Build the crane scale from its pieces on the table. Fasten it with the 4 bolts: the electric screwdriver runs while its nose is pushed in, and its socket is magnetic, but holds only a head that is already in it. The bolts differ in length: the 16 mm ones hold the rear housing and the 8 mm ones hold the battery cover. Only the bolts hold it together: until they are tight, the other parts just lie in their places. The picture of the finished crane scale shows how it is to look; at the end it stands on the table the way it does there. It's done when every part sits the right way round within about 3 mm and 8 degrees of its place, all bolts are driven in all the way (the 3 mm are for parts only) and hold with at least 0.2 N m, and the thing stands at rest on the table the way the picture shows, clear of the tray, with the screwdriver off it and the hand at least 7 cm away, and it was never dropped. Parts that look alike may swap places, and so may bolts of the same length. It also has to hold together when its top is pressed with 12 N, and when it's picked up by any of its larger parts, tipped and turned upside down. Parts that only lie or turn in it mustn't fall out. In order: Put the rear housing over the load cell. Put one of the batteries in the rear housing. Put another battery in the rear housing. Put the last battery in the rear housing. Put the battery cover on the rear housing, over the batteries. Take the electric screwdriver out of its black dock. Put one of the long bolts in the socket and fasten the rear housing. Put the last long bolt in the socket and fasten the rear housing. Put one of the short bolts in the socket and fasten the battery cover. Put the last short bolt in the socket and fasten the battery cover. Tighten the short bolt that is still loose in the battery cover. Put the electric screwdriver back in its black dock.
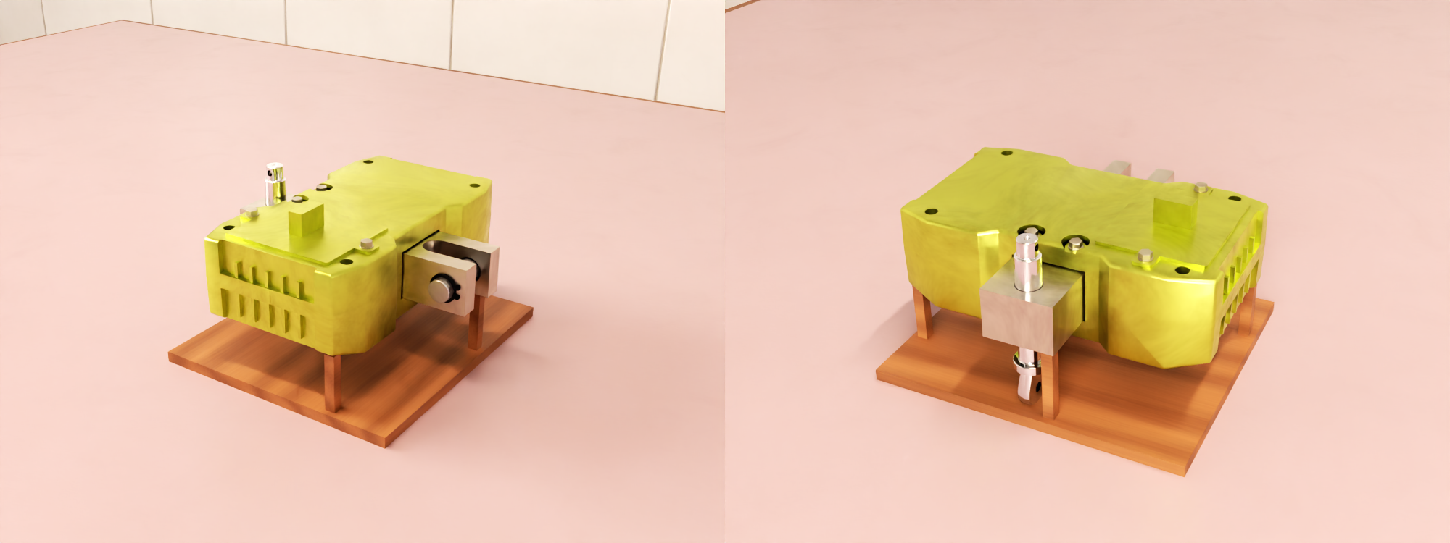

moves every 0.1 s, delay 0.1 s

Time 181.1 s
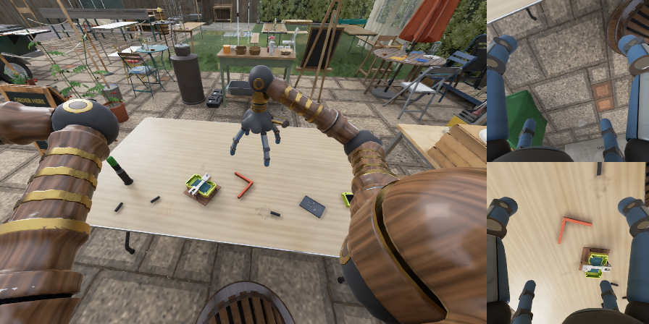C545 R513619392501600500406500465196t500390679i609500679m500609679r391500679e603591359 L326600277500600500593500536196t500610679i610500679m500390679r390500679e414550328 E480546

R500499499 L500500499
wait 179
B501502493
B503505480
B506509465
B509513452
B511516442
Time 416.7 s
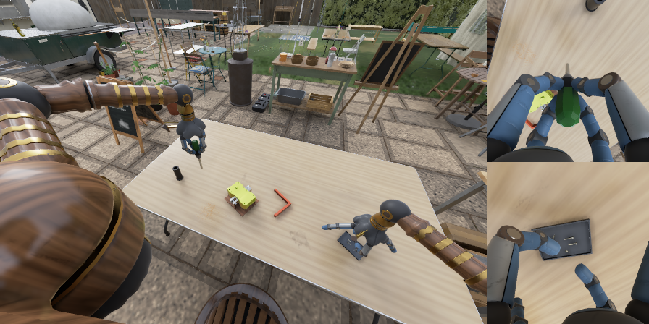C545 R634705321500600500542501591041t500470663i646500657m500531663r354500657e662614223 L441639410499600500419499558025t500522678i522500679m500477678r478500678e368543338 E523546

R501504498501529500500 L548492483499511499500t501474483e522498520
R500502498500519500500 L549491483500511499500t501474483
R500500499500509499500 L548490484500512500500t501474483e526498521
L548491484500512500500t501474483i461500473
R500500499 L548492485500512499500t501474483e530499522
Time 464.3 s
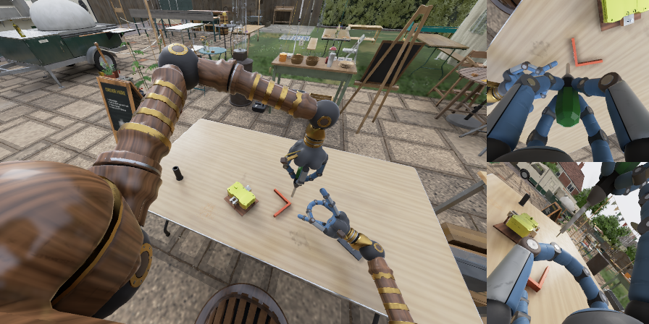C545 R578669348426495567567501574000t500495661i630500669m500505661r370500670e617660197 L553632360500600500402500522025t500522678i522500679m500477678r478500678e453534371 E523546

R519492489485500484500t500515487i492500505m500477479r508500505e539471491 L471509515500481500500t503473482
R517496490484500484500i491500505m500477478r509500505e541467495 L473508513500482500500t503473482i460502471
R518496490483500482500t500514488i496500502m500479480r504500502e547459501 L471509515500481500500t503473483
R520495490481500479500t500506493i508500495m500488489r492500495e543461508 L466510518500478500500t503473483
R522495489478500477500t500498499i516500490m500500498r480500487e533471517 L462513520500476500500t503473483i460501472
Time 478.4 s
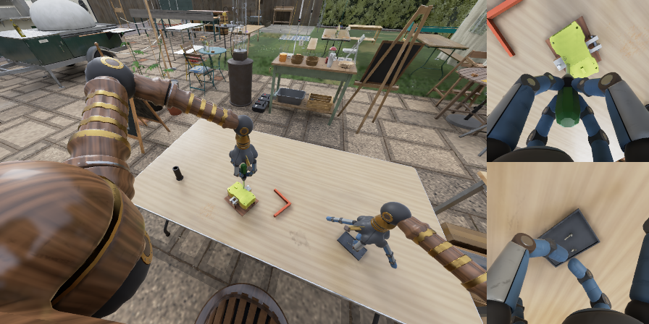C545 R636707321500600500571500570008t500486663i646500658m500514663r354500658e660617221 L500661390501600500449500414025t500522678i522500679m500477678r478500678e410540366 E523546

Lt503474483
Lt503473483i460501472
L499502499t503473483
Lt503473483
Lt503474483i461501473
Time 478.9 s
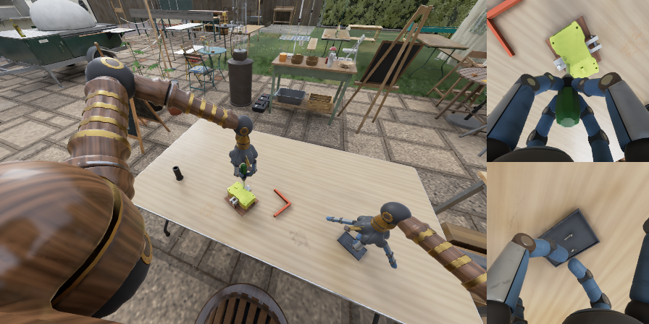C545 R636707321500600500571500570008t500486663i646500658m500514663r354500658e660617221 L500661390501600500449500414025t500522678i522500679m500477678r478500678e410540366 E523546

L499502499t503474483
Lt503473483
L499502499t503473483
Lt503473483
Lt503474483
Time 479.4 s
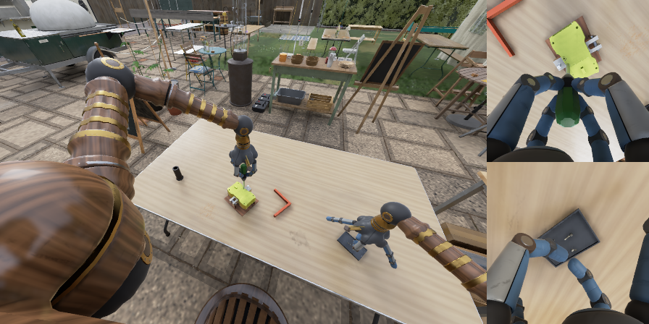C545 R636707321500600500571500570008t500486663i646500658m500514663r354500658e660617221 L500661390501600500449500414025t500522678i522500679m500477678r478500678e410540366 E523546

Lt503474483
Lt503473483
L500502498t503473483i460501472
L499502498500500500500t503474483i462507472m509537475r539494473
L499502499t502474483i464510473m513537475r540492473
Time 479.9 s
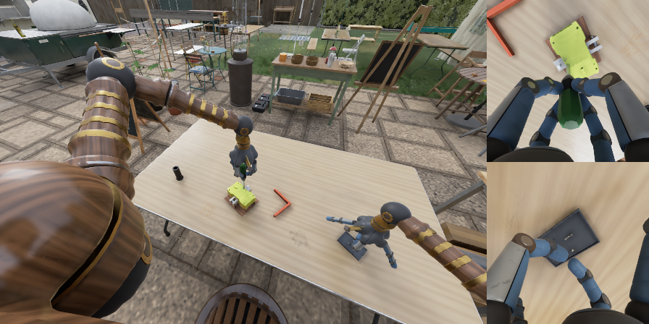C545 R636707321500600500571500570008t500486663i646500658m500514663r354500658e660617221 L500661390500600500450500414025t500522678i519497678m494478678r475504679e410540366 E523546

Lt502473483i465508476r540494473
Lt502473482i464506474
Lt502474483m503537475
Lt502474483i462503474r537499474
Lt502474482i461502473
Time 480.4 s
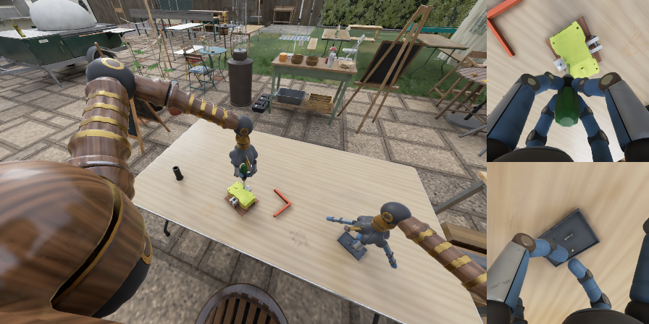C545 R636707321500600500571500570008t500486663i646500658m500514663r354500658e660617221 L500661390501600500449500414025t500522678i523501679m502477678r478499678e410540366 E523546

Lt502474482
Lt503474483r537500474
Lt503473483i461501473m500537474
Lt503473483
Lt503474483
Lt503474483m499537474r537501474
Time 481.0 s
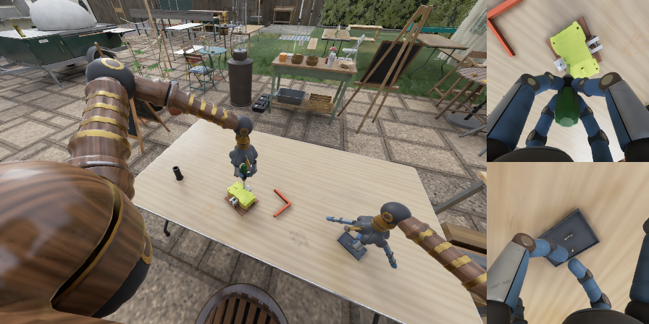C545 R636707321500600500571500570008t500486663i646500658m500514663r354500658e660617221 L500661390501600500449501414025t500522677i523501679m501477678r478499678e410541366 E523546

Lt503473483
Lt503473483
Lt503474483
Lt503474483
Lt503473483
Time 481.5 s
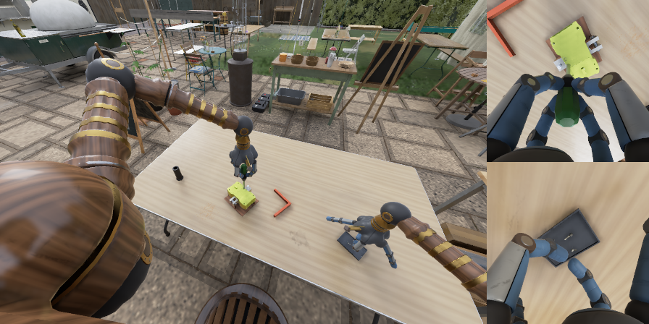C545 R636707321500600500571500570008t500486663i646500658m500514663r354500658e660617221 L500661390501600500449501414025t500522677i522501679m501477678r478500678e410540366 E523546

Lt503473483
Lt503474483
Lt503474483i461501473
Lt503473483
Lt503473483
Lt503473483r537500475
Lt503474483
Lt503473483
Lt503473483
Lt503473483
Lt503473483
Lt503473483
Lt503473483
Lt503473483
Lt503473483
Lt503473483
Lt503473483m499537475
Lt503473483
Lt503473483
Lt503473483
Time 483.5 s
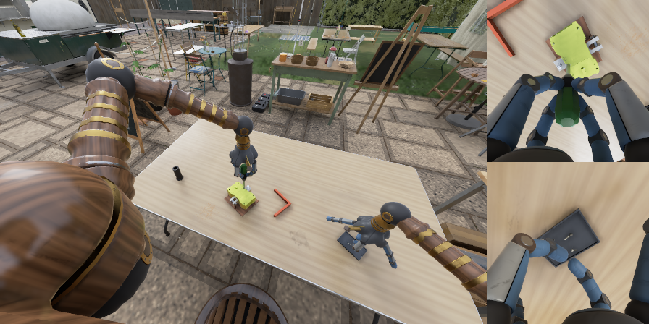C545 R636707321500600500571500570008t500486663i646500658m500514663r354500658e660617221 L500661390501600500449500414025t500522678i522500679m500477678r478500678e410540366 E523546

Lt503473483
Lt503473483
Lt503473483
Lt503473483
Lt503473483
Lt503473483
Lt503473483
Lt503473483
Lt503473483
Lt503473483
Lt503473483
Lt503473483
Lt503473483
Lt503473483
Lt503473483
Lt503473483
Lt503473483
Lt503473483
Lt503473483
Lt503473483
Lt503473483
Lt503473483
Lt503473483
Lt503473483
Lt503473483
Lt503473483
Lt503473483
Lt503473483
Lt503473483
Lt503473483
Lt503473483
Lt503473483
Lt503473483
Lt503473483
Lt503473483
Lt503473483m500537474
Lt503473483
Lt503473483
Lt503473483
Lt503473483
Lt503473483
Lt503474483
Lt503474483
Lt503473483
Lt503473483
Lt503473483
Lt503474483
Lt503474483
Lt503474483i461502472
Lt503473483
Lt503473483
Lt503474483
Lt503474483
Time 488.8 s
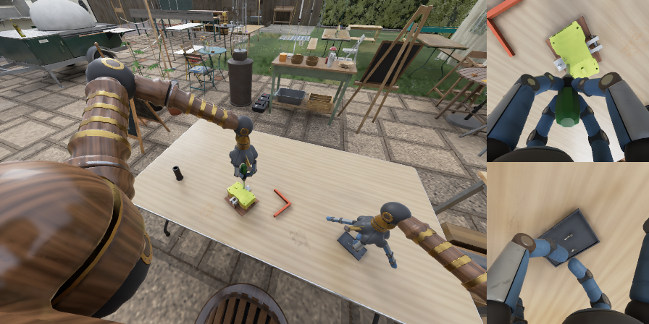C545 R636707321500600500571500570008t500486663i646500658m500514663r354500658e660617221 L500661390501600500449500414025t500522678i522500679m500477678r478500678e410540366 E523546

Lt503474483
Lt503473483
Lt503473483
Lt503474483
Lt503474483
Lt503474483
Lt503474483
Lt503474483
Lt503474483
Lt503474483
Lt503474483
Lt503474483
Lt503474483
Lt503474483
Lt503474483
R497502500 L499500499t503474483
R492509501 L499497499t503474483
R488515502 L499494499t503474483m501537474
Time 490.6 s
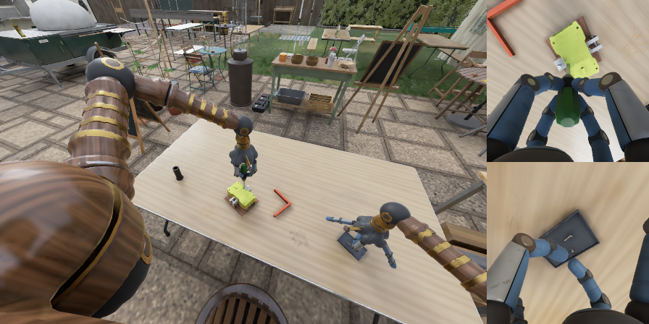C545 R635708321500600500571500570008t500486663i646500658m500514663r354500658e660617221 L500661390501600500449500414025t500522678i522500679m500477678r478500678e410540366 E523546

R489516501 L499493499t503473483r537499474
R492513500500501500500 L499490499t503473483
R495510499 L499489498500501500500t503474483e503494499
R498508499 L502489498500506500500t503474483
R499506499 L508488497500515500500t503474483
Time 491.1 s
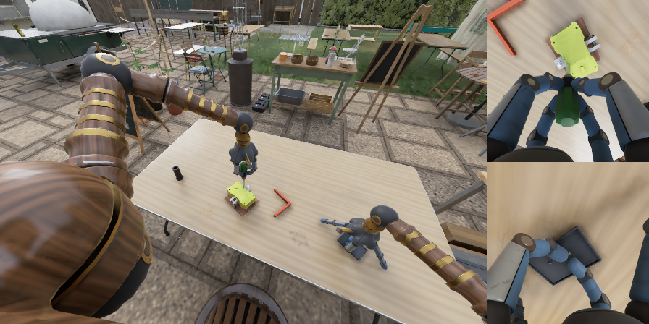C545 R631715321499600500572501569008t500486663i646500658m500514663r354500658e657622223 L500657389501600500448500415025t500522678i522500679m500477678r478500678e410537365 E523546

R499504499 L514485495500526501500t503474483e511499504
R499503499 L520482493500537501500t503474483e515498505
R500502499 L524479492500544500500t503474483
L525477492500546500500t503474483e516500505
L524477492500547500500t503474483e518498505
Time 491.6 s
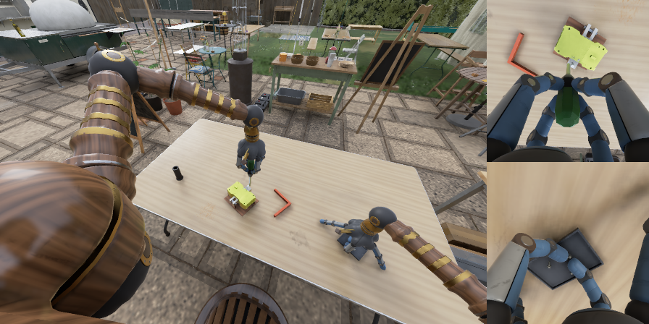C545 R631717321499600500572500569007t500487662i646500658m500513662r354500658e656623223 L509648387500600499408500462025t500522678i522500679m500477678r478500678e414536366 E523546

Rt500499501 L524478492500548500500t503474483
R499500498 L524479492500548500500t503474483e518503506
Rm499501501 L525478492500548500500t503474483
L526477493500548500500t503474483e520502505
R499501499 L525478492500548500500t503474483
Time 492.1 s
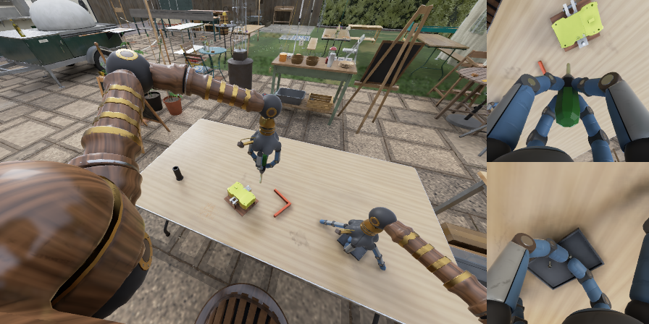C545 R631718321499600500572500569007t500487662i646500658m500513662r354500658e656623222 L523637383499600499413500550025t500522678i522500679m500477678r478500678e423536369 E523546

Rt500498501 L524478492500547500500t503474483e520502504
L523478493500544500500t503474483
L520481494500539500500t503474483e518502504
Rt500498502m499502502 L515486496500529500500t503474483m500537474
L509491498500518499500t503474483
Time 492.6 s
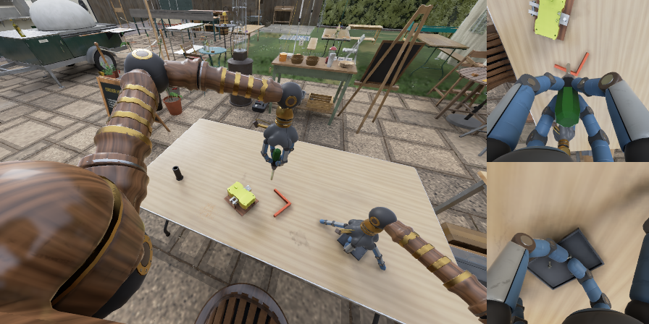C545 R631718321499600500572500569007t500486662i646500658m500513662r354500658e656624223 L536626380499600500477500597025t500522678i522500679m500477678r478500678e433537371 E523546

L503496498500508499500t503474483
Lt503474483
Rt500498502 Lt503474483
Lt503474483
Rm500503502 Lt503474483
Lt503474483
Rt500500502m500500502 Lt503474483
Rt500504501m500496501 Lt503474483
Lt503474483
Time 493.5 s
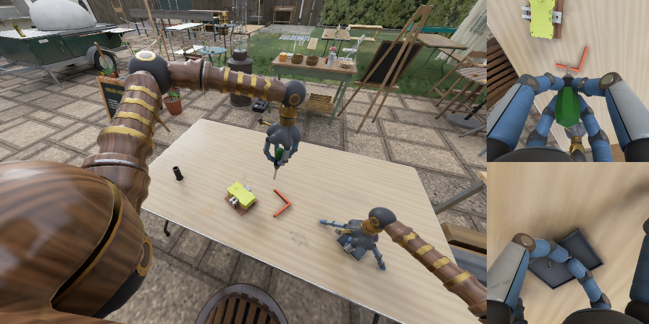C545 R631718321499600500572500569007t500487662i646500658m500513662r354500658e656623223 L538625380500600500488500599025t500522678i522500679m500477678r478500678e435538372 E523546

Rt500505500m500495500 Lt503474483
Rt500499500m500499500 Lt503474483
Rt500502499i498500502m500497498r502500502 Lt503474483
Rt500502498i494500505m500496497r507500506 Lt503474483
Ri492500507m500497498 Lt503474483
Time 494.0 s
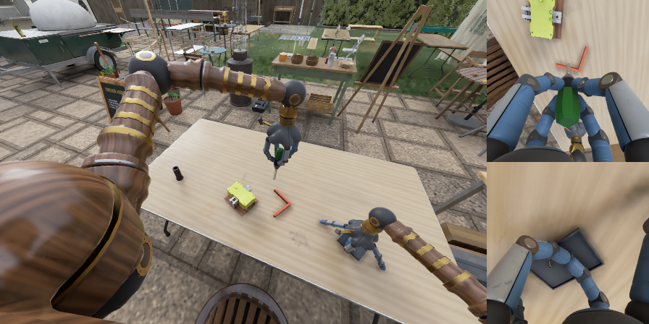C545 R631718321499600500572500569000t500491662i646500658m500508662r355500658e656624223 L538625380499600500488500599025t500522678i522500679m500477678r478500678e435538372 E523546

R499500499i492500506r508500506 Lt503474483
R499497499i492500506r508500506 Lt503474483
R499493499r508500506 Lt503474483
R499491499i493500505r508500505 Lt503474483
R499492499i494500504r507500505 Lt503474483
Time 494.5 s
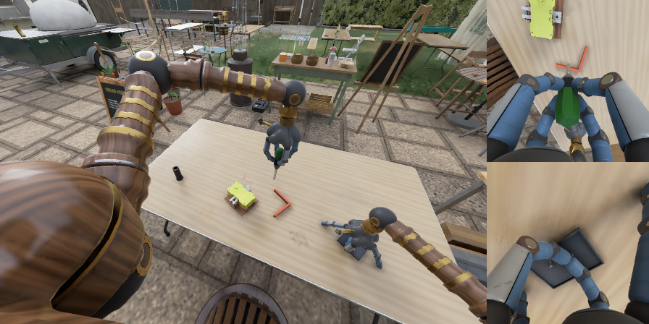C545 R631717321499600500572500569000t500492661i635500667m500508661r366500667e656623222 L537625380499600500488500599025t500522678i522500679m500477678r478500678e435538372 E523546

R499494499r506500503 Lt503474483
Ri497500502r505500503 Lt503474483
Ri497500501 Lt503474483
Rr502500501 Lt503474483
Ri498500501 Lt503474483
Ri497500501 Lt503474483
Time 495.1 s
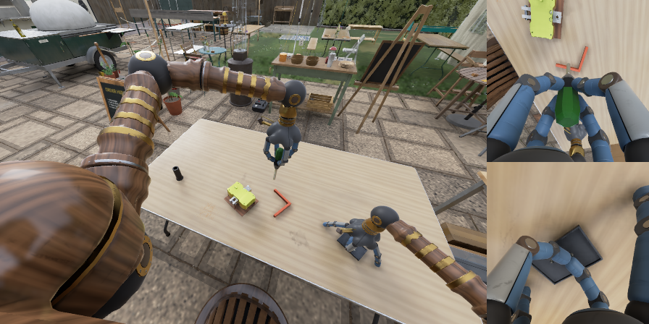C545 R631715321499600500572500569000t500492661i626500672m500508661r376500673e657622222 L537625380499600500488500599025t500522678i522500679m500477678r478500678e435538372 E523546

Lt503474483
Rt500501500i499500501m500498499r499500499 Lt503474483
Ri503500499m500499499r497500498 Lt503474483
R499498500i504500498r495500497 Lt503474483
R499497500i505500497m500499499r494500497 Lt503474483
R499496500i505500497r494500497e503497504 Lt503474483
R499495500i505500497r495500497 Lt503474483e503499500
R499492499i504500497r497500498 Lt503474483
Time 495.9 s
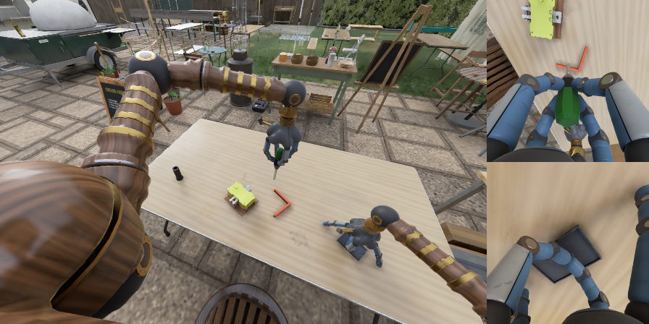C545 R631714321499600500572500569000t500493662i629500670m500508662r370500669e657621222 L537625380499600500488500599025t500522678i522500679m500477678r478500678e435538372 E523546

R499490499i504500497m500499500r497500498 Lt503474483
R499491499 Lt503474483
R499494499r498500498 Lt503474483
Ri502500499r498500499 Lt503474483
Rr498500499 Lt503474483
